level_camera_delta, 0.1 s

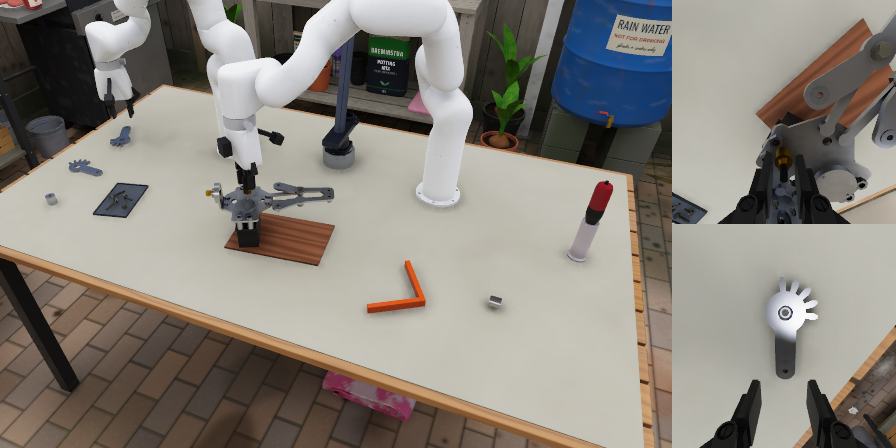R -712 806 1568, 1 100 -2, -99 0 -15, 46. L -221 728 1063, -1 100 -1, 55 0 -83, 22. Camera 881, 0 64 77, 100 0 0

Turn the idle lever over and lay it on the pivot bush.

L500477499
